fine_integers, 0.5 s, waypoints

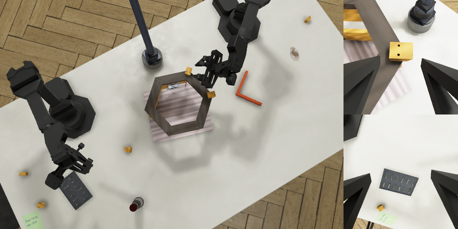R 309 -469 268, 2 -2 -100, 86 50 1, 66. L 216 101 235, -45 -42 -79, -66 75 -2, 45. Camera 515 -192 1414, -16 10 -98, 50 87 0
30881,-46940,26793,15535,26969,-103,6600,21640,10077,23517,8803,-23453,3355,4496

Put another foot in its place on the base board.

30909,-46933,26773,15508,26966,-112,6600,23986,11453,24451,8583,-23637,3891,4766
